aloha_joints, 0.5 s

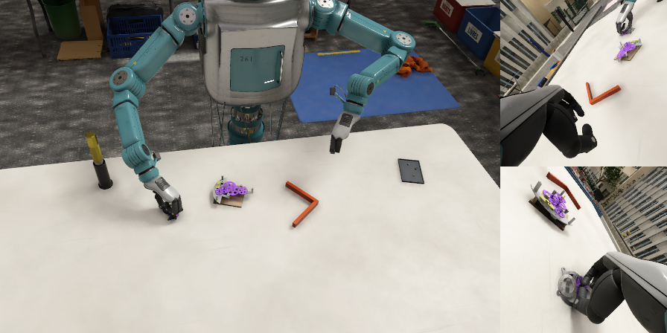R joints 49 51 -48 69 92 -41 -56, 595 -371 763, 20 -4 -98, 69 72 11, 0, tips 17 36 106, 19 54 108, 7 44 74. L joints 79 57 -78 112 64 -55 23, 519 193 896, -1 -1 -100, -81 59 0, 9, tips 18 -29 107, 18 -64 108, 7 -43 74. Torso joints 261. Base. Camera 1462 -324 1876, -67 16 -72, 20 98 4
[1.380, 0.987, -1.354, 1.957, 1.125, -0.952, 0.402, 0.10, 0.018, -0.029, 0.107, 0.018, -0.064, 0.108, 0.007, -0.043, 0.074, 0.849, 0.899, -0.834, 1.197, 1.603, -0.714, -0.980, 0.00, 0.017, 0.036, 0.106, 0.019, 0.054, 0.108, 0.007, 0.044, 0.074, 0.261, 0.000, 0.000, 0.000]

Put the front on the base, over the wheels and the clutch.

[1.378, 0.987, -1.355, 1.956, 1.123, -0.951, 0.403, 0.10, 0.018, -0.029, 0.107, 0.017, -0.064, 0.108, 0.007, -0.043, 0.074, 0.867, 0.916, -0.846, 1.224, 1.596, -0.722, -0.948, 0.00, 0.018, 0.040, 0.104, 0.020, 0.051, 0.105, 0.007, 0.044, 0.069, 0.262, 0.000, 0.000, 0.000]
